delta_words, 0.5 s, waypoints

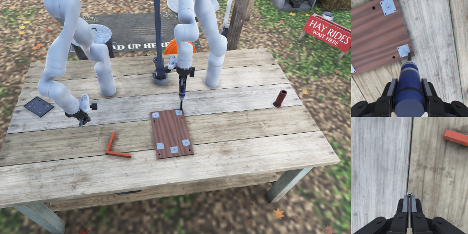R -419 973 761, 12 95 30, 22 27 -94, 2. L 68 878 913, 1 100 0, 14 0 99, 34. Camera 1844, 3 78 63, 100 -3 0

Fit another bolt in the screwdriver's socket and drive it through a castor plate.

R right 113 down 7 near 11 tipaway 4 ccw 12 tipright 11 close 2 L down 6 tipaway 0 close 34
